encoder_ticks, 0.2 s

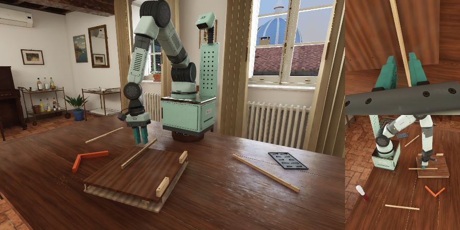R joints -8 43 -13 126 52 21 115, 369 -22 92, -3 13 -99, 23 -96 -13, 27. Camera 928 534 406, -80 -55 -24, -57 82 -1
1960,2543,1901,3481,2637,2286,3352,27

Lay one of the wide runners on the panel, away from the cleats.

1876,2561,1863,3479,2628,2233,3409,30
